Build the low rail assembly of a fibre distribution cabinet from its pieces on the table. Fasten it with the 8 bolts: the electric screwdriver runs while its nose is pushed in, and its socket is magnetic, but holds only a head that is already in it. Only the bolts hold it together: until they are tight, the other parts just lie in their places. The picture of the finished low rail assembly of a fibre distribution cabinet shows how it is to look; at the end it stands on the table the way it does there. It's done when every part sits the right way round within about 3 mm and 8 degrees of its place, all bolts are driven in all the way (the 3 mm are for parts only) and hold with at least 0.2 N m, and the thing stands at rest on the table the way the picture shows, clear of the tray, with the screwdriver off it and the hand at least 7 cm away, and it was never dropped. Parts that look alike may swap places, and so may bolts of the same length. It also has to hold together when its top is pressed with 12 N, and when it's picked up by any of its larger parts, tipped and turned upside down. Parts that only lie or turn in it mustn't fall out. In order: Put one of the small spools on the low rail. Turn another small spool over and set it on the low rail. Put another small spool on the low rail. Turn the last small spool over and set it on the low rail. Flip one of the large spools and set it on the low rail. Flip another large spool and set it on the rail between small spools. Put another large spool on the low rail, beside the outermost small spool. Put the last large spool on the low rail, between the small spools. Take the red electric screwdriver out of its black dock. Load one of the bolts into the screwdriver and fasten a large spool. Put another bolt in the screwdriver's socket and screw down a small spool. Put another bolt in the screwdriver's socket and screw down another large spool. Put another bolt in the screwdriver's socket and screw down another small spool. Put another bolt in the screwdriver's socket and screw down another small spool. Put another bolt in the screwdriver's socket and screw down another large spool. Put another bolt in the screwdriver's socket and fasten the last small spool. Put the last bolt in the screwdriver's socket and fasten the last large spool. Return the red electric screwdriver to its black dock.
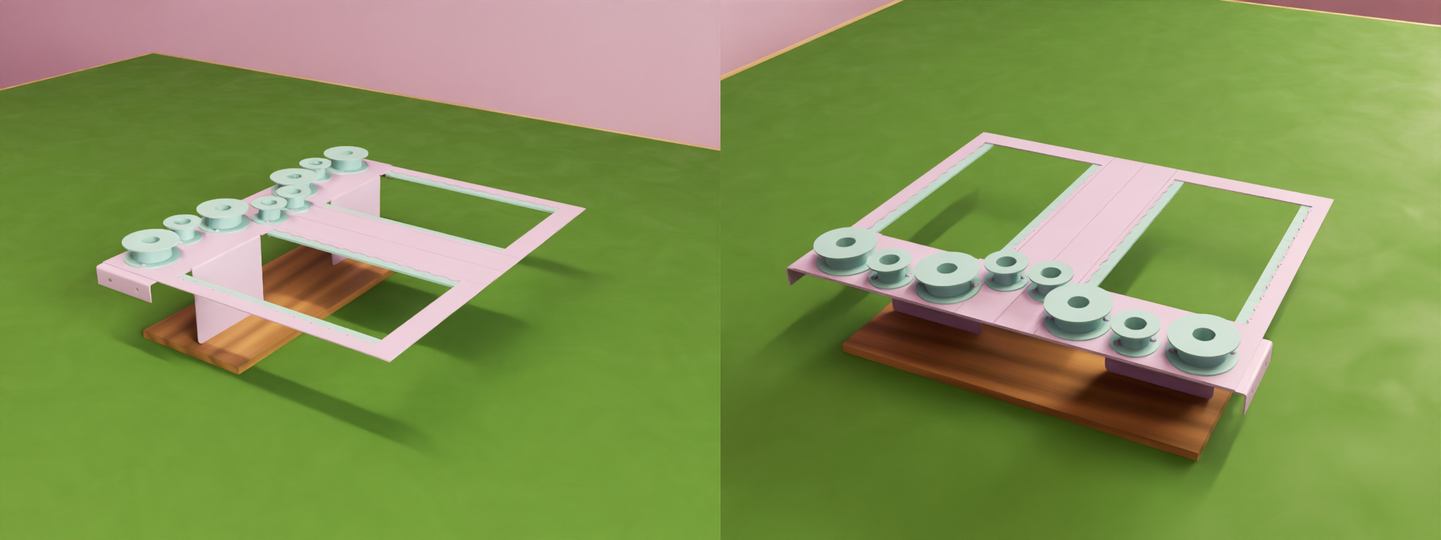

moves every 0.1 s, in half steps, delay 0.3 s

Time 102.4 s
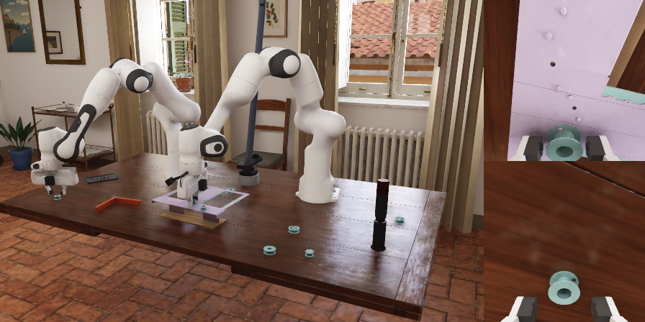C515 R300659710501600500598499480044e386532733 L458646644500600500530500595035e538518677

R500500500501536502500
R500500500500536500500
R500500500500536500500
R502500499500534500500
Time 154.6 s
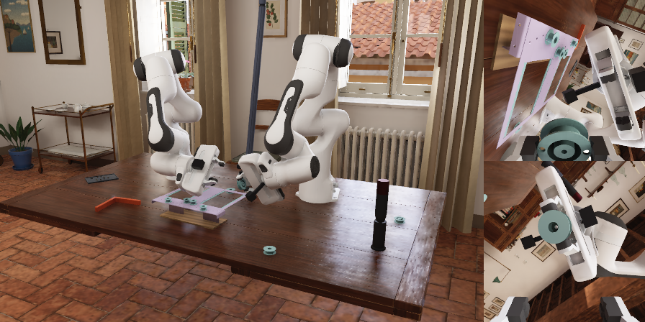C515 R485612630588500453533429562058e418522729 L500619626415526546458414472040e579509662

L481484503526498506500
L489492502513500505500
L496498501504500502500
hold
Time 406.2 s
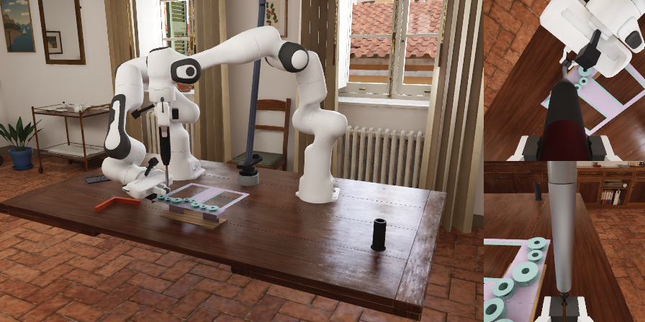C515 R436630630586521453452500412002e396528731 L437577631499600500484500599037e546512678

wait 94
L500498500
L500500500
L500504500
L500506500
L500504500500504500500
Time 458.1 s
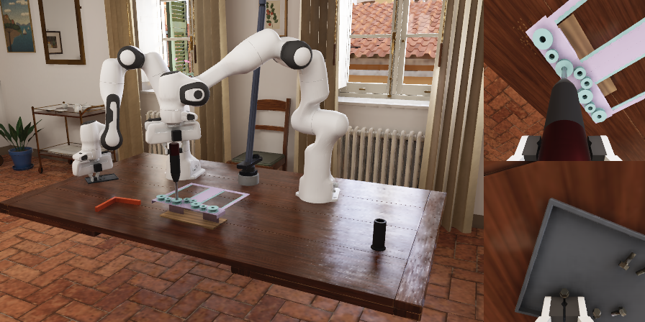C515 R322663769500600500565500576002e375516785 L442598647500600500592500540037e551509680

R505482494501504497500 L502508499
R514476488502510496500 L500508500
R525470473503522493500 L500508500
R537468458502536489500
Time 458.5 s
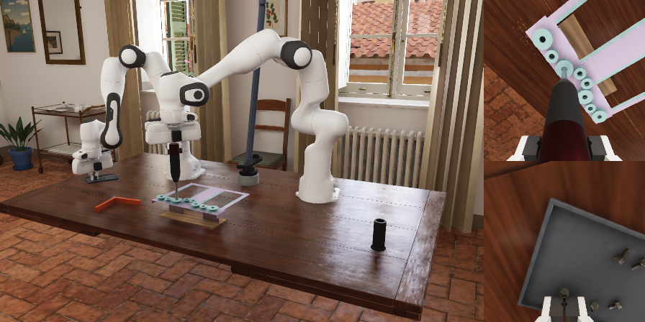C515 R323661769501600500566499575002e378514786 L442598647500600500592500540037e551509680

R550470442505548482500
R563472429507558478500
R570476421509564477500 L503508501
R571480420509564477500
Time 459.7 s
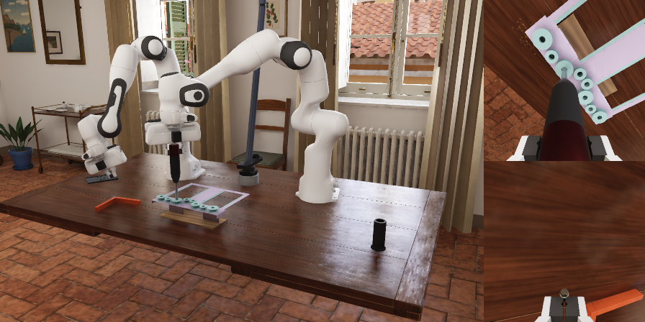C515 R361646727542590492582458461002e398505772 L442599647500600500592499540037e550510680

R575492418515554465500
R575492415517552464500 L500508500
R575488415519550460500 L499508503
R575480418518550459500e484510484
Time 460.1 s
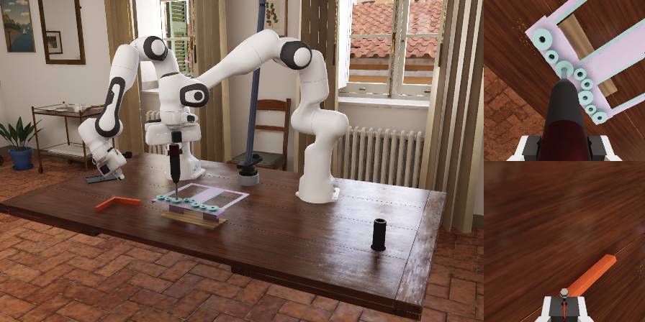C515 R376644710557580482547450427002e397506767 L442599647500600500592500540037e551509680

R572480417520546458500
R567482413519544456500 L500508500
R567484413519540453500
R568484415521538452500
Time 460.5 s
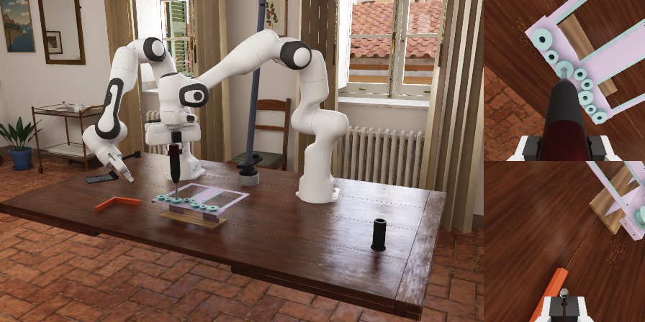C515 R392640692569565470502456410002e394509763 L442599647500600500592500540037e550509680

R568488418521534452500
R566490419519532453500
R560496428517526457500
R555500439512520465500 L498506501
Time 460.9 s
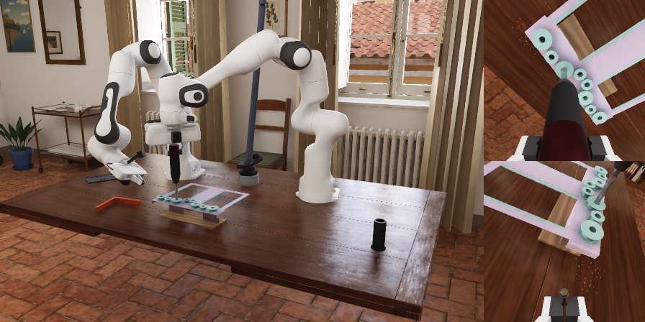C515 R407637674578546458465477409002e388514757 L442599647500600500592500540037e550510680

R546508454508512476500
R536514468504508485500
R524518482e482524484
R516516492
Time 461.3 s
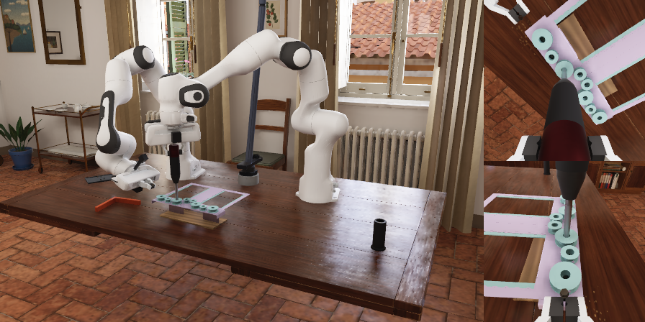C515 R419637661581530450448498414002e383521749 L441599647501600500592499540037e550510680

R507514496
R503514498
R500512500
R500510500
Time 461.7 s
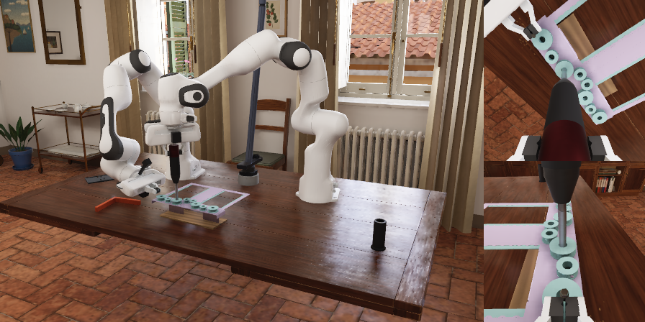C515 R423640658581528449447500415002e380525747 L441599647501600500592499540037e550510680

R500506500
R499508503
hold
hold
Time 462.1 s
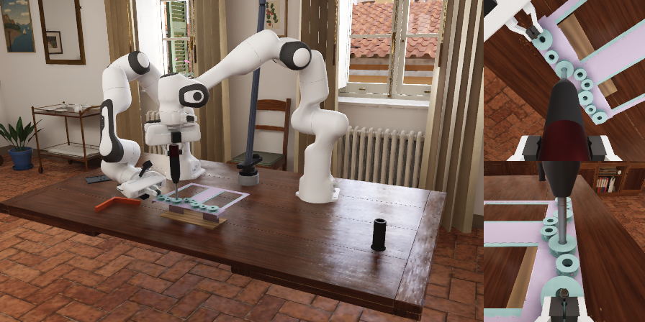C515 R423641658581527449447499415002e379526746 L441599647501600500592499540037e550510680

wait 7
L500502500
L500500500
L502492499
L502482499
L500474500
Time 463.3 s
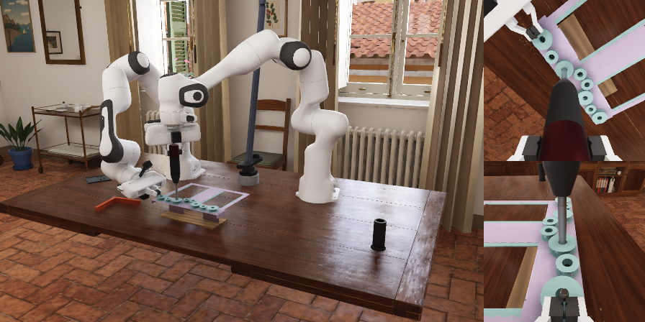C515 R423641658581527449447499415002e379527746 L441599647501600500592499540037e550510680

L500466500
R499506503 L497464492
R499504503 L493458483
R499500503 L485446471
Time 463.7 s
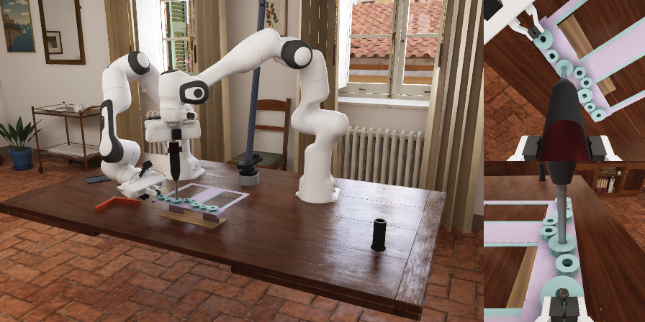C515 R423641658581527449447499415002e379527746 L442595647500600500592500540037e552509681

R497494502 L479436459
R497490502 L476430451
R495486503 L479430447
R496486505 L484442455
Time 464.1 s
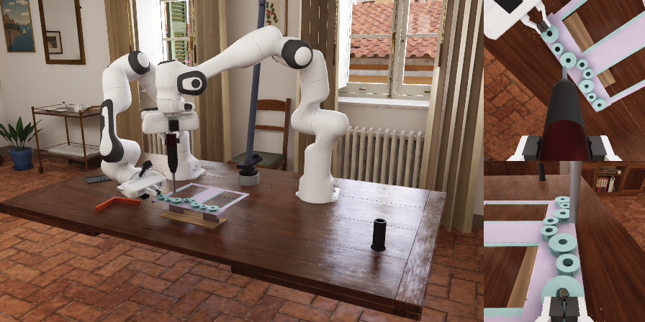C515 R422641659581528449447500415002e380526746 L439584642500600500592500540037e551509680

R494486502 L491462465
R500482493 L495484482
R505476479 L498496489
R518470459500498500500 L501502497
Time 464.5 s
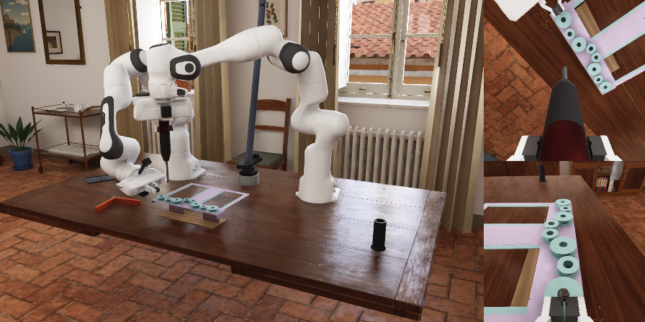C515 R421638659581528449447500415002e381523748 L436573632500600500592500540037e547513676

R529468439499498498500
R539472425498496497500 L501500502
R543480420497496495500
R540488424497494495500 L500498500
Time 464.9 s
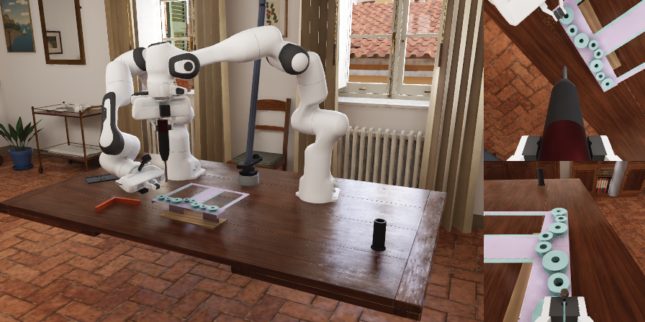C515 R425632651582528450448500415002e384523746 L436573631500600500592500540037e547513675

R536494435497496495500
R527500450497498495500
R518502466498498497500
R509502482
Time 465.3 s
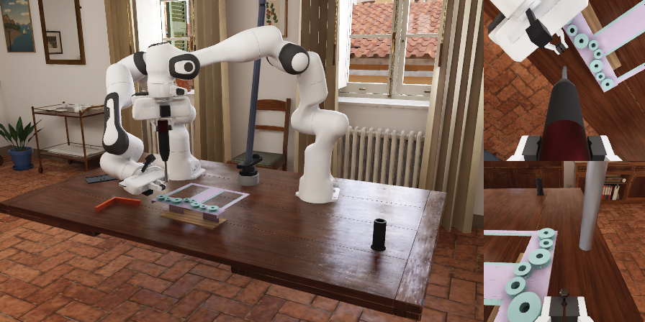C515 R433629635585524453452500412002e384529738 L436573631500600500592500540037e547513675

hold
hold
hold
R500500500
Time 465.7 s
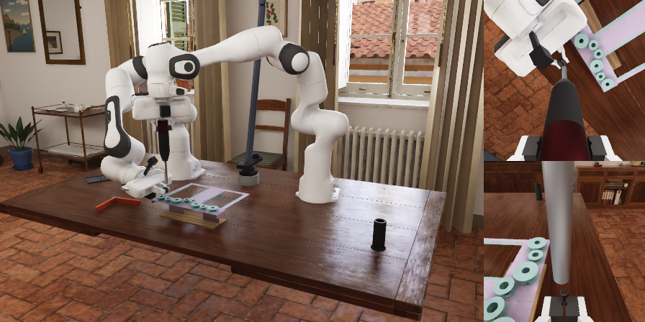C515 R436629630586522454453500412002e384532735 L436573631500600500592500540037e547513675

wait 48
L500498500
L500500500
L500504500
L501510497
L501514497
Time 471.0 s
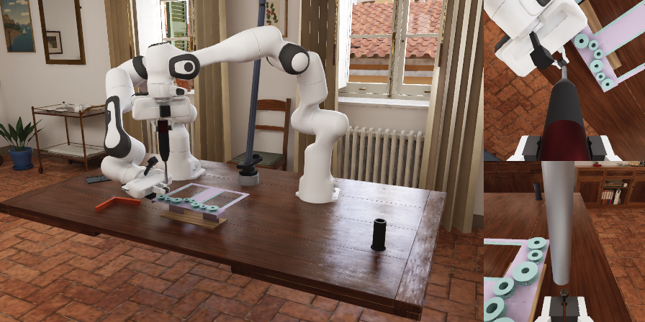C515 R436629630586522454453500412002e384532735 L436573631500600500592500540037e547513675

L501512497
R500498500 L500506500
L500502500
hold
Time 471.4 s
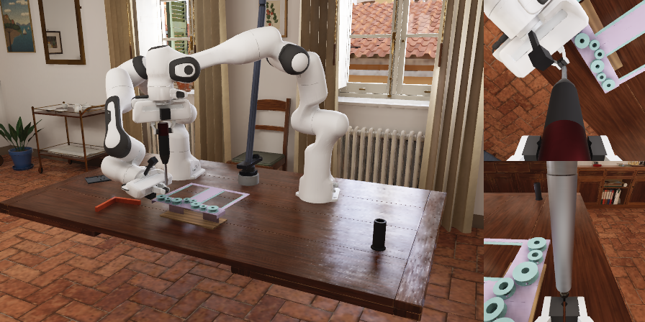C515 R436629630586522454453500412002e384532735 L436576631500600500592500540037e547513675

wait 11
L502500499
L502502499
L500502500
L500502500
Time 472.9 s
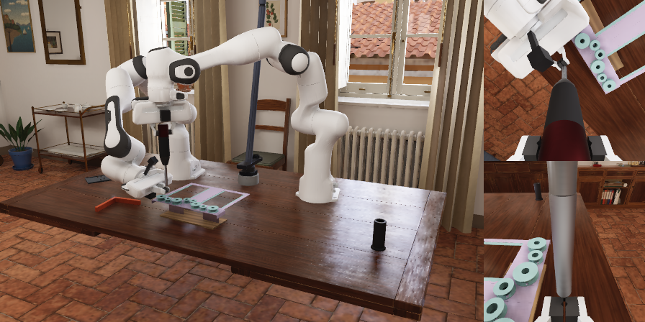C515 R436629630586522454453500412002e384532735 L436577631500600500592500540037e547513675

L500502500500494500500
R500500500 L500500500500480500500
L500500500500466500500
L500500500500462500500
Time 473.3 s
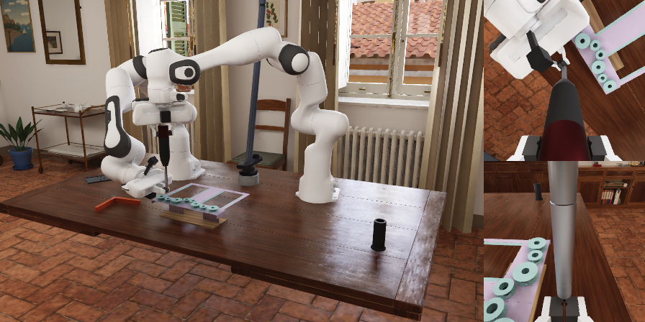C515 R436629630586522454452500412002e384532735 L436578630500600500591500540037e547513675

L500498500500462500500
L500498500500462500500
L498498501500462500500
L500498500500462500500
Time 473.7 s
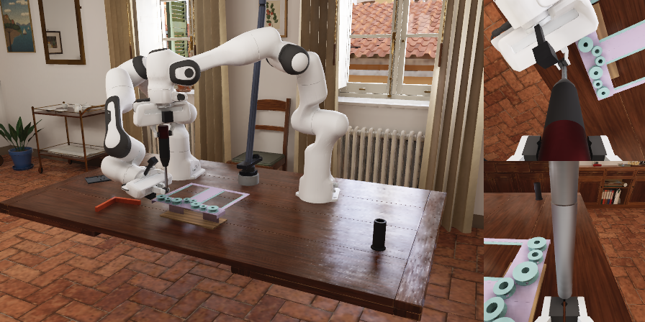C515 R436630630586522454453500412002e384532735 L436578630500600500579500562037e547513675

L500498500500462500500
L500498500500462500500
L498498501500462500500
L500498500501462502500
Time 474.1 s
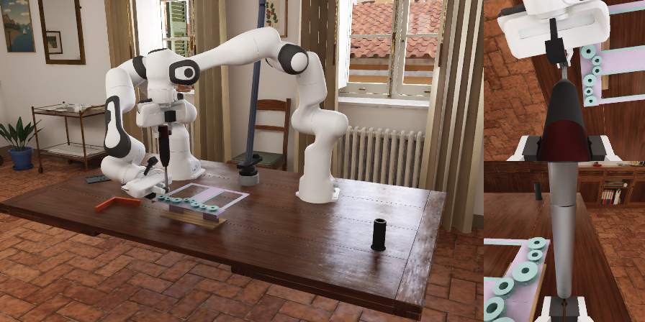C515 R436629630586522454453500412002e384532735 L436578630500600500554500584037e546513676

L502498499501462502500
L501498502498462501500
L498498501500462500500
L498496501500462500500
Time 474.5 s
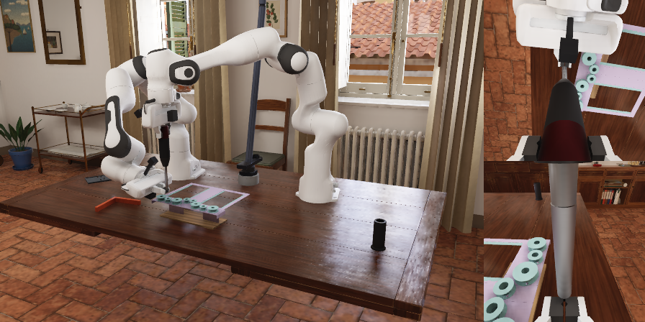C515 R436629630586522454453500412002e384532735 L436578630500600500528500596037e546513676

L499498498500462500500
L500498500498462501500
L500498500500468500500
L502498499500482500500
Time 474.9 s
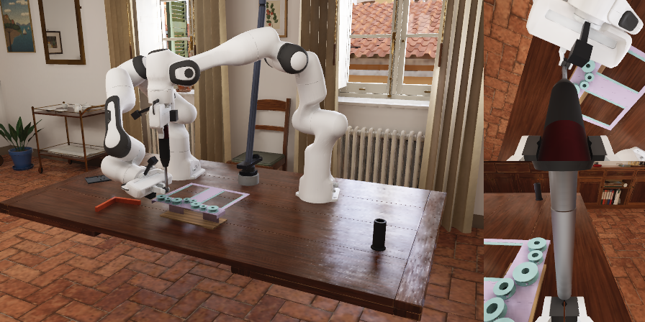C515 R436629630586522454453500412001e384532735 L436578631500600500498500600037e546513677

L500498500
hold
hold
hold
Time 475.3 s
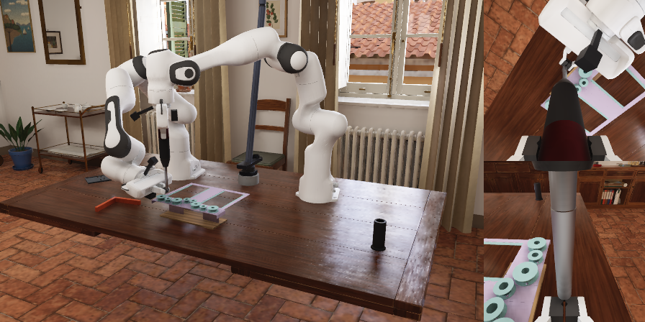C515 R436629630586522454453500412002e384532735 L436578631500600500483500599037e546513677

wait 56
R500500500499500498515
R500500500499500498509
R500500500500500500500
R500500500
hold
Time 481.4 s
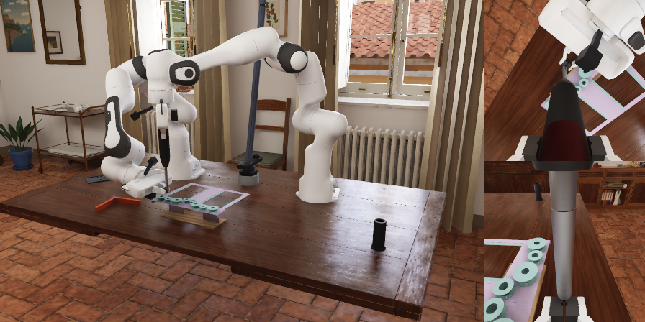C515 R436629630586521454453500412002e384533735 L436579631500600500483500599037e546513677

hold
L500496500
R497500502 L500494500
R493500504 L501492502
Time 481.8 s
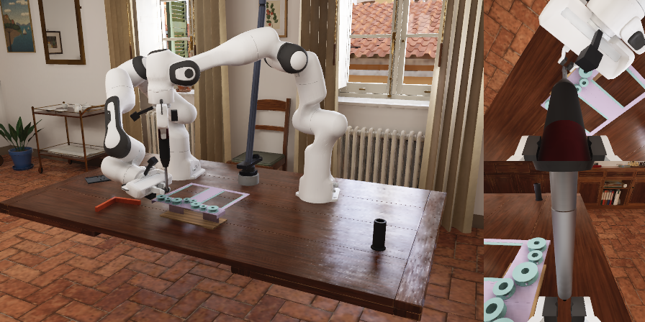C515 R436629630586521454453500412011e384532735 L436579631500600500483500599037e546513677

R487500506 L501488502
R482500510 L501486502
R472502519496498505500 L504490507
R465502531491496511500 L510498515
R457506546485494520500 L522512529
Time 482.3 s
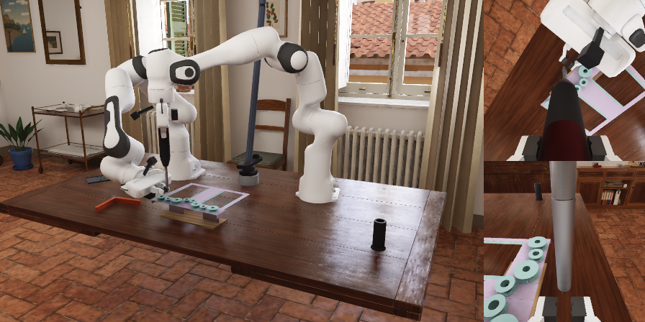C515 R433630632586522454453500412011e383532736 L436577631500600500483500599037e546513678

R448510559480490528500 L534524542
R441514574474486537500e505462543 L543536553
R440516582469482543500 L547544555
R437520586468480546500 L544544550
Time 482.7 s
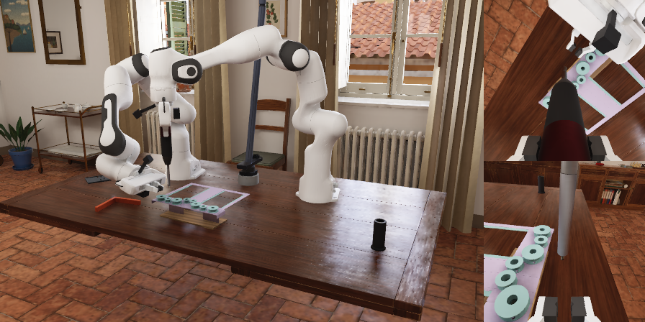C515 R426631639585527454456487411011e384526741 L439579635500600500483500599037e550509681

R439520585468476546500 L536536539
R439522588470474545500 L521524524
R438522590473472545503 L509514513
R437518593473470545500 L502506506
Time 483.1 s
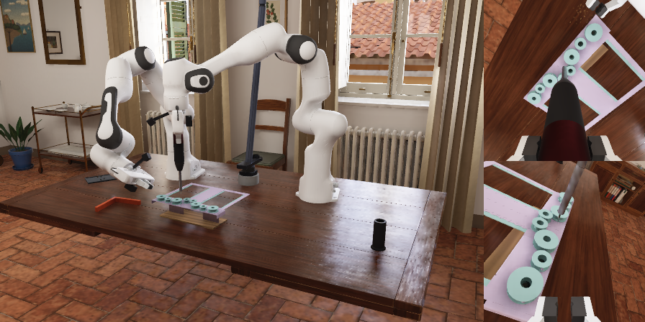C515 R413634657580543457477456413011e387518751 L448588646500600499483501599037e557505688

R436514594474468544495 L500502500
R437514593476466543500
R439516592478464542500
R438518590479462541500
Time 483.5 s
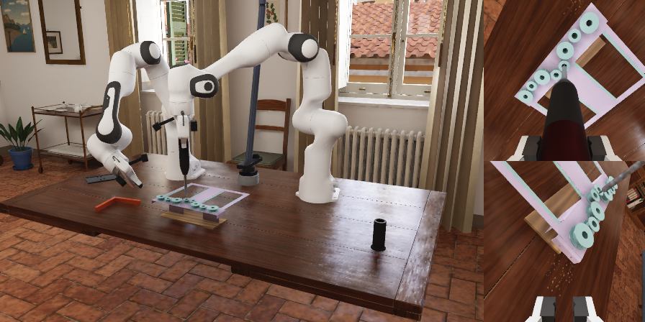C515 R399638676571559461513435425014e393511759 L450592649500600500483500599037e558505688

R434518588481460540500
R435518585483458538500
R436518584483458538500
R439516585485456539500
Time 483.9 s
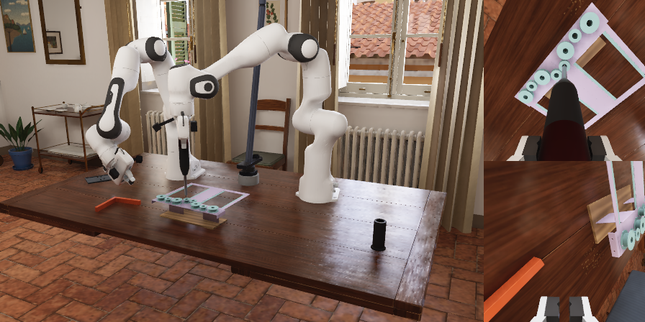C515 R386642696561573468551433446008e398507765 L450592648500600500483500599037e558505688

R437514586487454538500
R436512584490452536500
R437514586492452534500
R436514587494452533500
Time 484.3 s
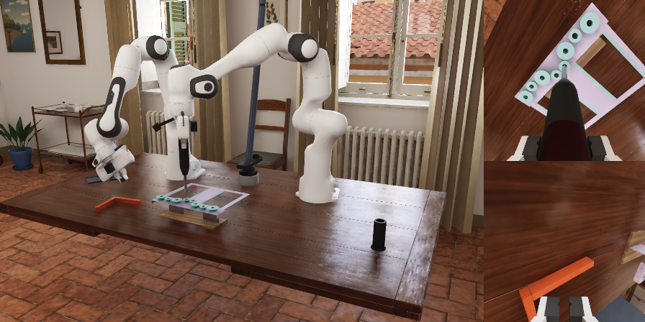C515 R373645714548584475581447476008e400505770 L451592648500600500483500599037e558505688

R432516589495450532500
R432518589497448531500
R434520591499448530500
R434518591501448530500
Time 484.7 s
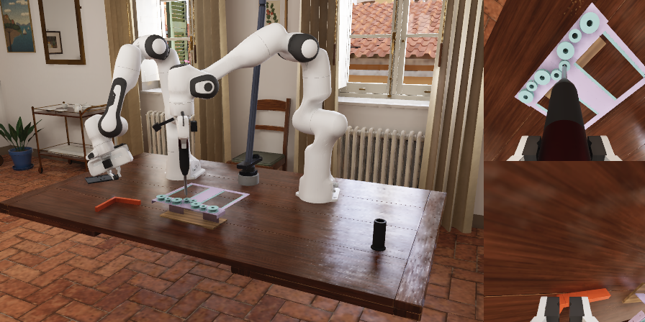C515 R359648733533593483594468511008e399504773 L450592648500600500483500599037e558505688

R435518593503448529500
R437520589505450525500e463512527
R440522582507452524500
R450524565506460520500
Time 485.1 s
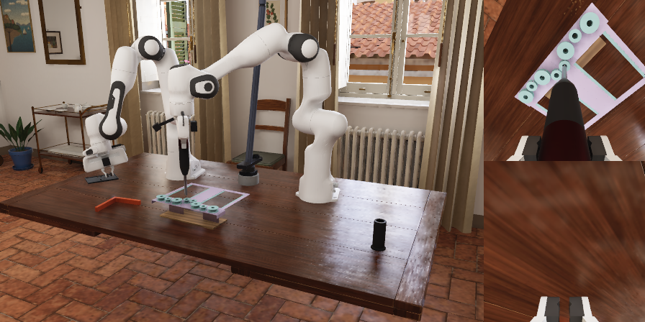C515 R345652752517598492587489548008e394506778 L451592648500600500483500599037e558505688

R464528551506470515500
R478526532504482509500
R486522515502492506500
R491514504
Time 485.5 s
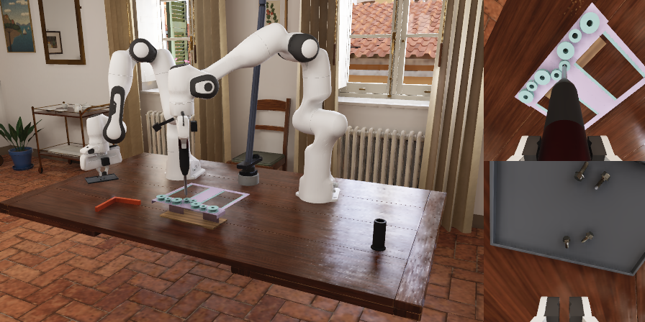C515 R334656768504600499567498574008e385509782 L451592648500600500483500599037e558505688

R497510502
hold
hold
R500500500
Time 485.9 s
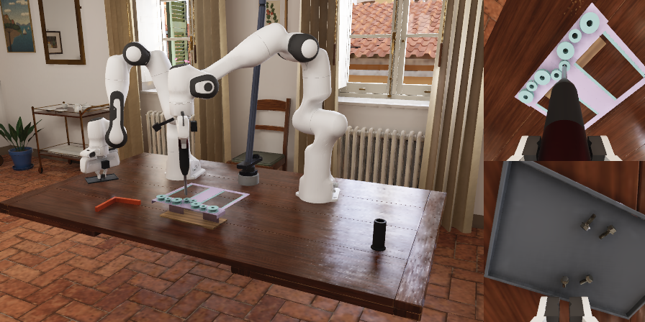C515 R331660771501600500563500578008e381512782 L450592649500600500484500599037e558505688

hold
hold
hold
hold
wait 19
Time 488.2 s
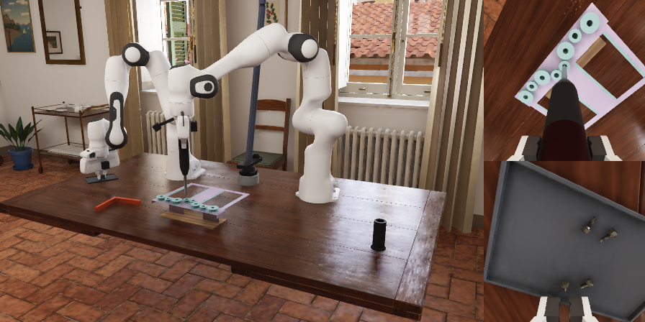C515 R331661771500600500563500578008e381512782 L451592648500600500483500599037e558505688

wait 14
R500500500500500500492
R502500499 L500498500
R503498498500502500500 L501500502
R505498497500506500500 L501504502
R503500498500508500500 L501506502
R502504499 L501510502
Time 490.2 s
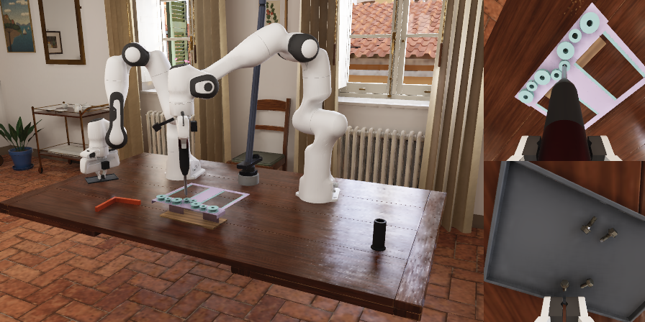C515 R331661771500600500563500577000e381512782 L451592648500600500483500599037e558505688

R500506500500504500500 L502512499
R498508501 L502512499
R497508502 L500510500
R495504506 L498506501
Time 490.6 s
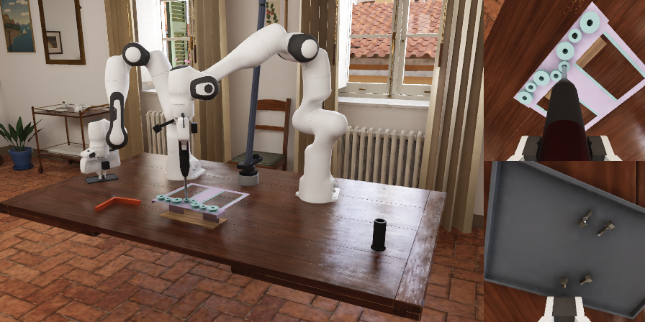C515 R332661770500600500566500575000e381512781 L451594649500600500484500599037e557505688

R491500508 L500504500
R488500511 L500502500
R488500511
R490500510
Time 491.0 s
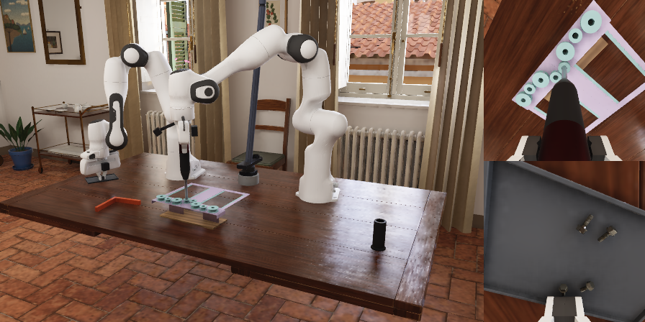C515 R331662771500600500567500574000e379513782 L451596649500600500483500599037e557505687

R490500510
R490500510
R488500511
R490500510
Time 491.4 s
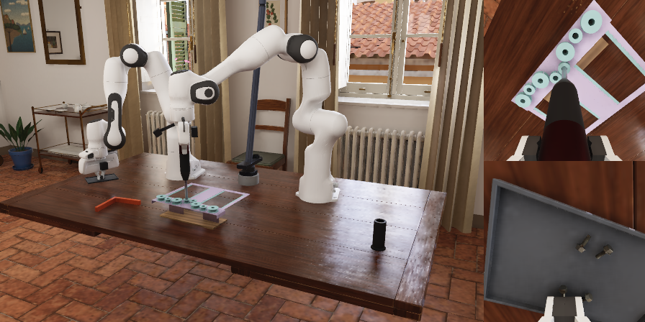C515 R328662773500600500567500574000e379514783 L451597649500600500483500599037e557505687

R490500510
R492500506
hold
R498498501
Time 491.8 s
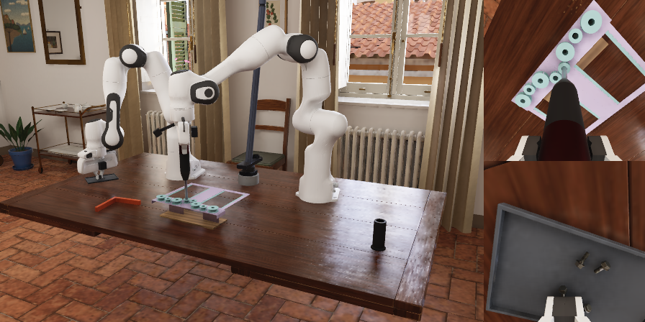C515 R326662776500600500567500574000e378514784 L451597649500600500483500599037e557505687

R500496500500500500514
R500494500500500500509
R502494499
R502494499
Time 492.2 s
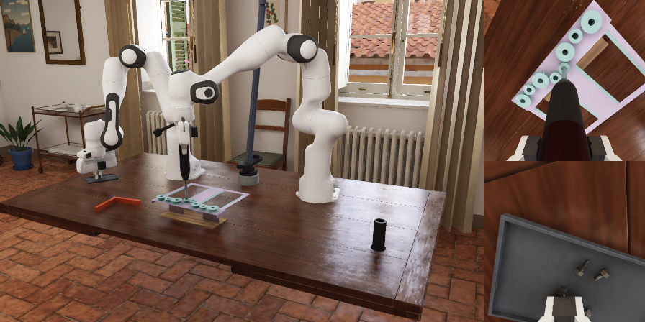C515 R325662776500600500567500574000e378514785 L451597649500600500483500599037e557505687

R502496499
hold
R502498499
hold
